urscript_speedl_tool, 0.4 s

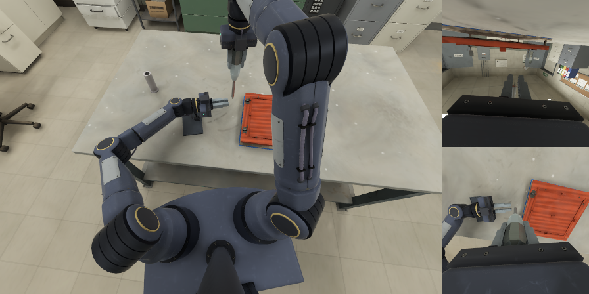R 53 400 538, -1 100 0, 99 1 14, 34. L 23 594 533, 99 0 14, -14 0 99, 11. Base. Camera 687, 0 89 45, 100 0 0

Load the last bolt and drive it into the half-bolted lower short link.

speedl(in_tool([-0.081, 0.033, 0.013, 0.00, 0.00, 0.00]), a=5) # right
rq_move(253) # right
speedl(in_tool([0.005, -0.008, -0.051, 0.02, 0.18, 0.38]), a=5) # left
rq_move(230) # left
set_base([0.000, 0.000, 0.000])
